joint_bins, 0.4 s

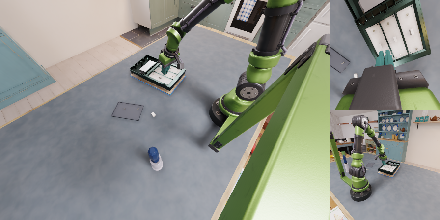R joints -13 11 -4 124 -14 34 10, 383 51 107, 28 -1 -96, -9 -100 -1, 6. Camera 27 448 533, 36 -41 -84, -75 -67 0

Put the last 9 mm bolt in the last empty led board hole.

110 166 104 63 108 183 203 9
